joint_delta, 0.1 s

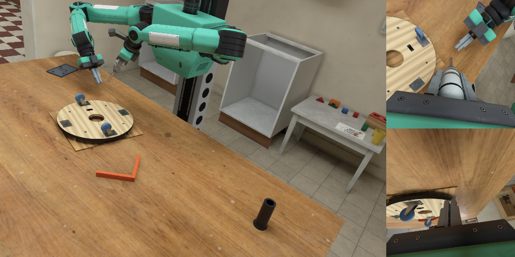R joints 73 61 -85 122 -77 50 -36, 472 -136 90, 0 68 -74, -100 4 4, 2. L joints 114 35 -107 119 -67 48 20, 473 2 225, 0 -52 -85, -82 -48 29, 35. Torso joints 535. Base. Camera 1305 999 752, -71 -47 -52, -63 75 19

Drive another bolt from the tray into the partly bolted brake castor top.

R488470503494486473496498 L495496489506486482513465 B500500500
